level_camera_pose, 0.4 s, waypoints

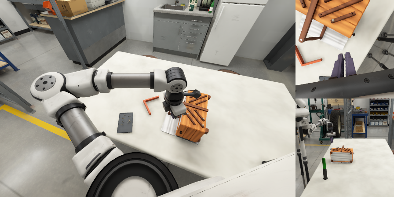R 123 452 289, 17 98 5, 31 0 -95, 6. Base. Head -16 49. Camera 674, 0 76 65, 100 0 0
R531613322517598505531500405006 B500500500 E500500

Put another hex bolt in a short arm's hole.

R555614320501600501538500407003
